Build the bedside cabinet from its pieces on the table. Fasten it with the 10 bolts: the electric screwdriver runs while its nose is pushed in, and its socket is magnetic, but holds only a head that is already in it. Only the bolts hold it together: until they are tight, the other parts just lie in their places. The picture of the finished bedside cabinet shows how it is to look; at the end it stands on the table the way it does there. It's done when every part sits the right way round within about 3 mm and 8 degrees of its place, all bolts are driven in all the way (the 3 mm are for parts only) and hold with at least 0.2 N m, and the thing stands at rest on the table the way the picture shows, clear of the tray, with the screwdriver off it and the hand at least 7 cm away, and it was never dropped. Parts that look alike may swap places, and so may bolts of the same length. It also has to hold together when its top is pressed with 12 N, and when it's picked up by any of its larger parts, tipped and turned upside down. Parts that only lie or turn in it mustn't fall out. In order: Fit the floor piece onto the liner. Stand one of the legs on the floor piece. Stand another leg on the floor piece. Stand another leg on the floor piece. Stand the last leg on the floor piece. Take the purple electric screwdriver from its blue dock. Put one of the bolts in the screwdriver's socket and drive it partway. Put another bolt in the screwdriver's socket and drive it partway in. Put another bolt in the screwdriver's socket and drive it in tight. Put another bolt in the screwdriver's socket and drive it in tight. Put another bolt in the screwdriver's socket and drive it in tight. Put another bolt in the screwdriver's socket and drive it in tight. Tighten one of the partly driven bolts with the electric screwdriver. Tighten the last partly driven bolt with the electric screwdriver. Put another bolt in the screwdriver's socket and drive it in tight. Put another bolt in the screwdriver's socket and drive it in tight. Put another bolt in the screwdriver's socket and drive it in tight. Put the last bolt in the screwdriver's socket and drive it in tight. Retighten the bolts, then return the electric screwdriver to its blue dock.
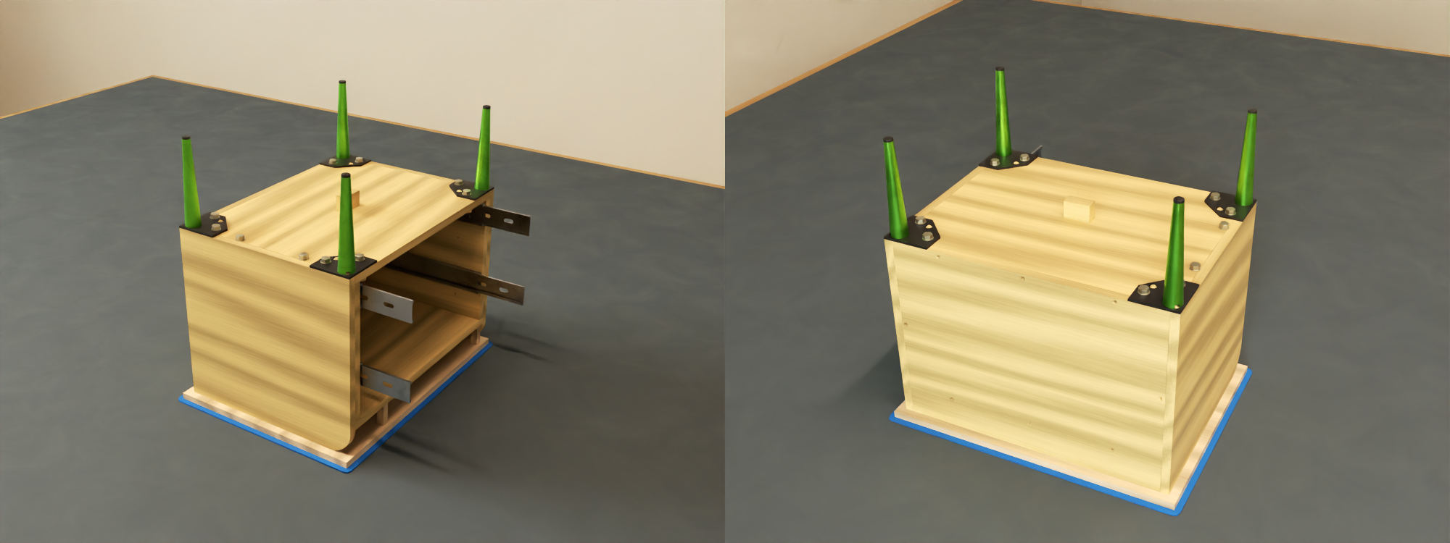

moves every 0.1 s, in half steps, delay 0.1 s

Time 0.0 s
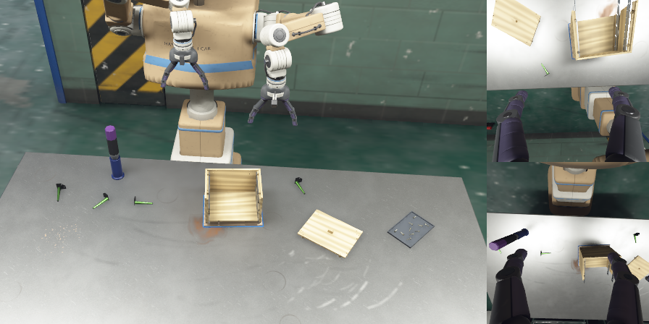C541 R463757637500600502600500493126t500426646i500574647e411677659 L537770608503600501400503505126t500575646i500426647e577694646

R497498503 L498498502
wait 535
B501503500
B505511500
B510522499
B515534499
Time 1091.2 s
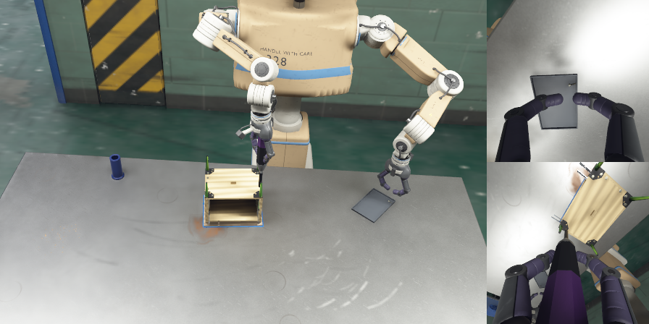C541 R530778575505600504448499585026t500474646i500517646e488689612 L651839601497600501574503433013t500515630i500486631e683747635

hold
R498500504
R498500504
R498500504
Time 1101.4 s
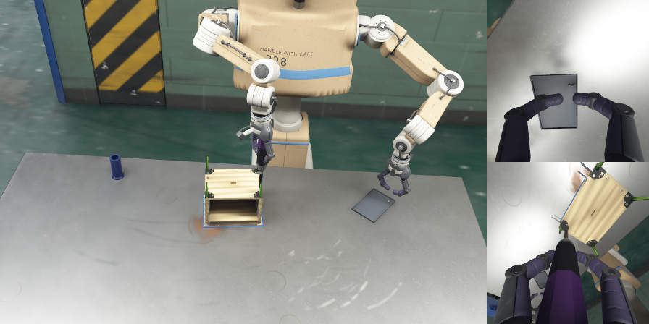C541 R530778575505600504448499585026t500474645i500517646e488693611 L651839601497600501574503433013t500515630i500486631e682748635

R496504504
R496502504
R498500504
R498500504
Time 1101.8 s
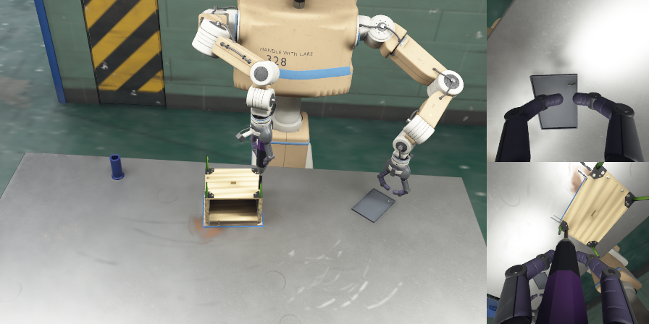C541 R530780575505600504448499585026t500474645i500517646e488694610 L651839601497600501574503433013t500515630i500486631e682748635

R498500504
R498496504
hold
R498496504
hold
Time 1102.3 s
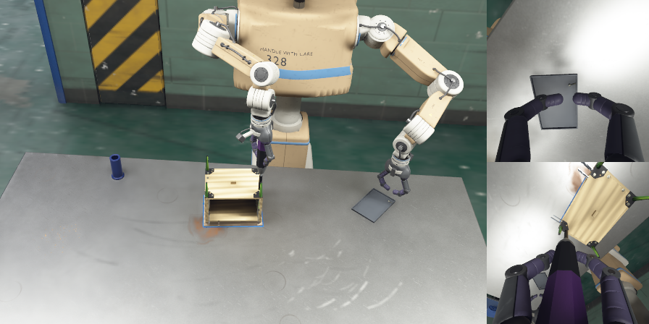C541 R530780575505600504448499585026t500474645i500517646e487694610 L651839601497600501574503433013t500515630i500486631e682748635

R496496504
hold
R496498504
hold
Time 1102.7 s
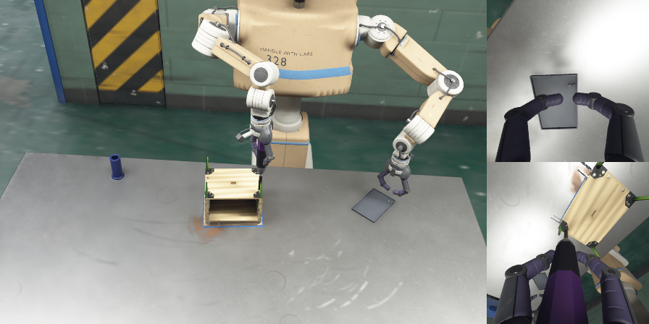C541 R530781575505600504448499585026t500474645i500517646e487694610 L651839601497600501574503433013t500515630i500486631e682748635

R496496502
hold
R498498500
R500498502
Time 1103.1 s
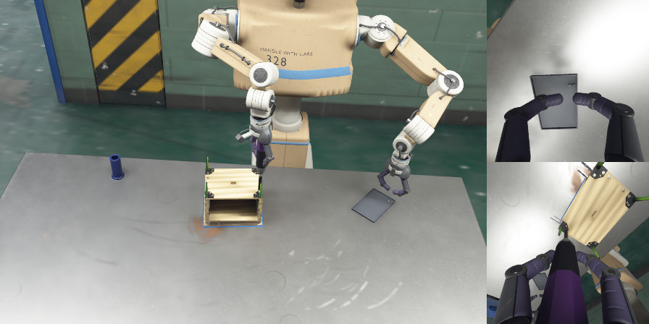C541 R530781575505600504448499585026t500474645i500517646e487695610 L651839601497600501574503433013t500515630i500486631e682748635

R500496504
R500494504
R500498506
R498498506
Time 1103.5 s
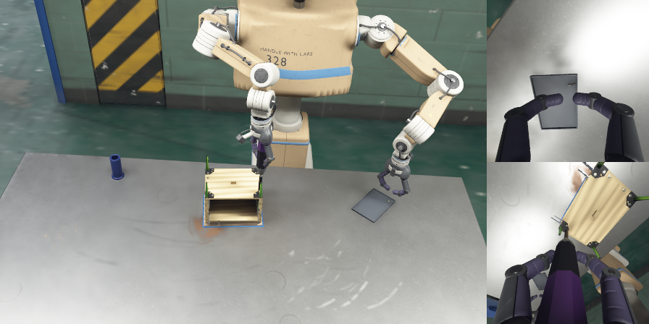C541 R530781574505600504448499585026t500474646i500517646e488695610 L651839601497600501574503433013t500515630i500486631e682748635

R496496506
hold
R496496504
hold
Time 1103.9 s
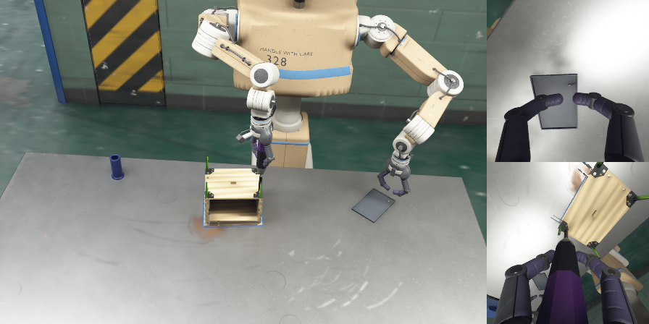C541 R530782575505600504448499585026t500474645i500517646e487695610 L651839601497600501574503433013t500515630i500486631e682748635

R496496502
hold
R498498502
hold
hold
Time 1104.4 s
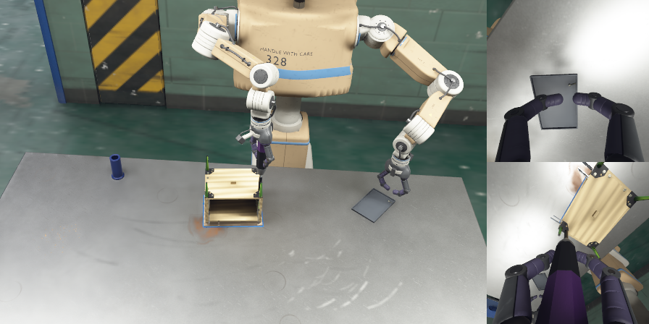C541 R530782575505600504448499585026t500474646i500517646e487695610 L651839601497600501574503433013t500515630i500486631e682748635

hold
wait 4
Re500530490
hold
hold
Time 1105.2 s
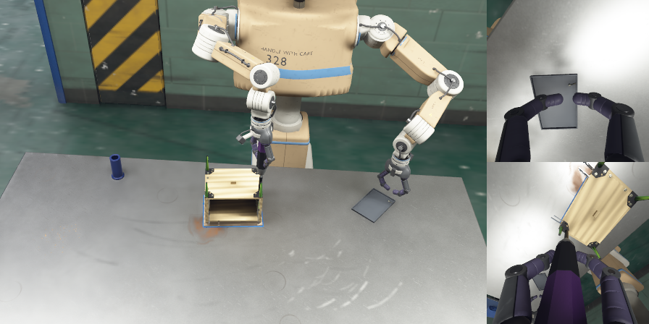C541 R530782575505600504448499585026t500474646i500517646e487697609 L651839601497600501574503433013t500515630i500486631e682747635

hold
hold
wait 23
R498496504
R498500504
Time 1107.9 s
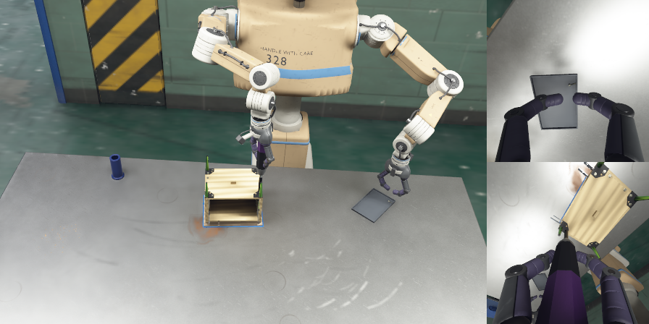C541 R530782575505600504448499585026t500474645i500517646e487699609 L651839601497600501574503433013t500515630i500486631e682747635

R498504504
R496506504
R496508504
hold
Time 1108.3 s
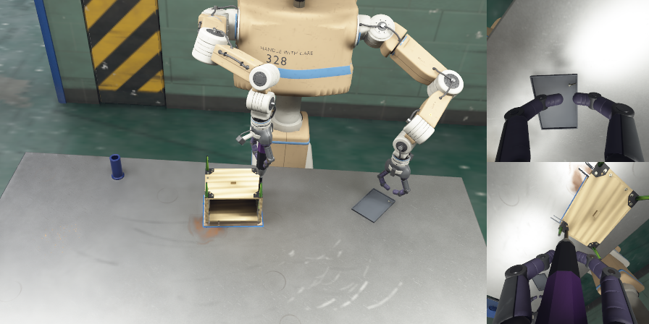C541 R530783575505600504448499585026t500475645i500517646e487699609 L651839601497600501574503433013t500515630i500486631e682747635

Ri500463478
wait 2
R496502504
R496504504
hold
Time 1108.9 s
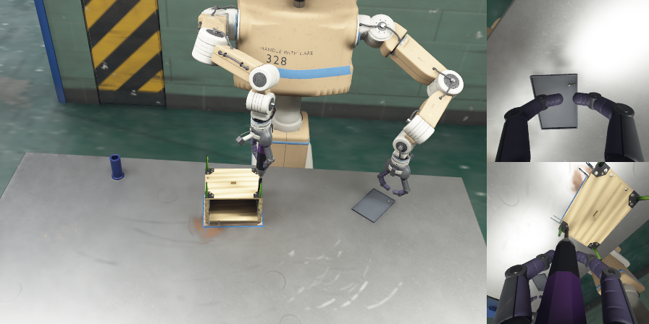C541 R530783575505600504448499585026t500474645i500517646e487700608 L651839601497600501574503433013t500515630i500486631e682747635

R496504504
R496504504
hold
R496506504
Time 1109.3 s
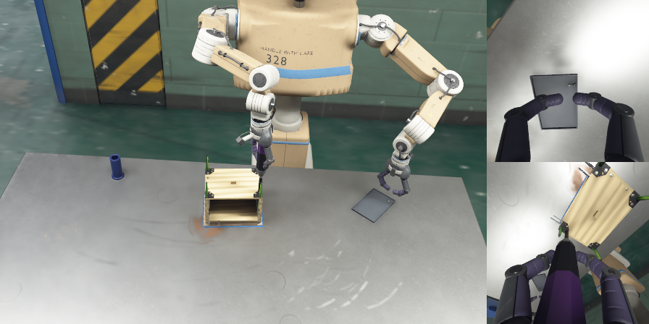C541 R530783575505600504448499585026t500474645i500517645e487700608 L651839601497600501574503433013t500515630i500486631e682747635

hold
hold
hold
hold
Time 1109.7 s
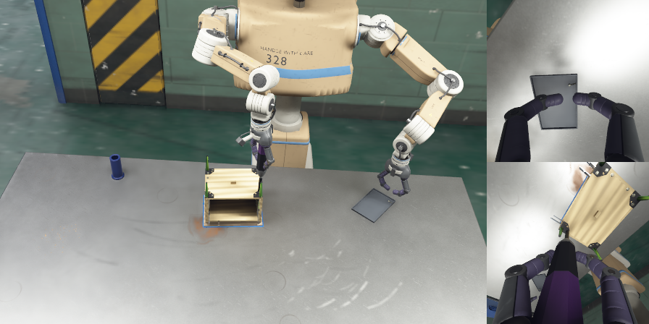C541 R530784574505600504448499585026t500474645i500517645e487700608 L651839601497600501574503433013t500515630i500486631e682747635

hold
hold
hold
R496506504
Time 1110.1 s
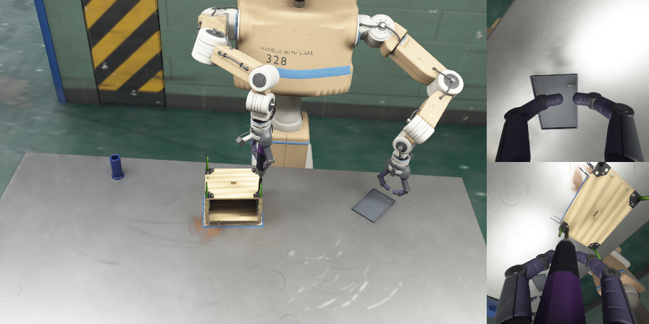C541 R530784575505600504448500585026t500474645i500517645e486700608 L651839601497600501574503433013t500515630i500486631e682747635

hold
hold
hold
hold
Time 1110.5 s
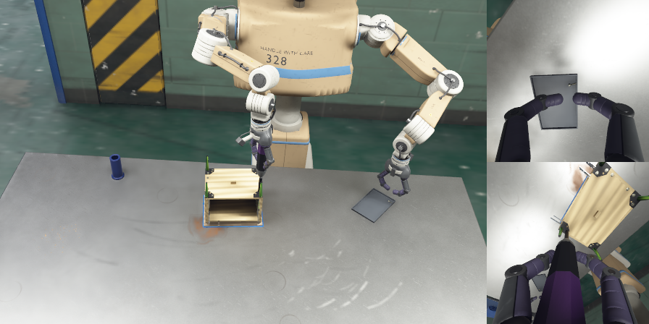C541 R530784575505600504448500585026t500474645i500517645e486700608 L651839601497600501574503433013t500515630i500486631e682747635

hold
hold
hold
R496506504
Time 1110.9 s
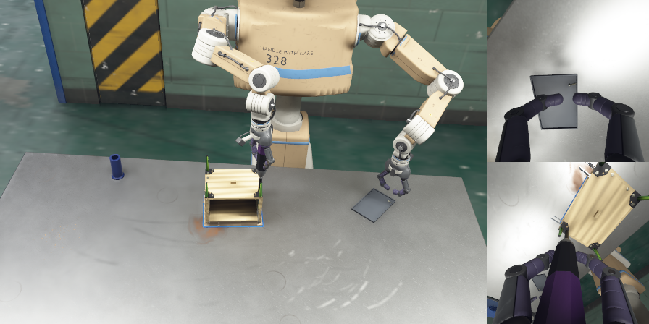C541 R530784575505600504448500585026t500474645i500517645e486700608 L651839601497600501574503433013t500515630i500486631e682747635

hold
hold
R496504506
hold
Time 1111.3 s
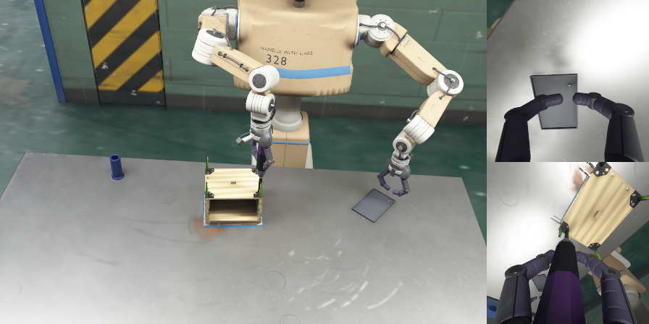C541 R530784574505600504448500585026t500474645i500517645e487700608 L651839601497600501574503433013t500515630i500486631e682747635

hold
R496506504
hold
hold
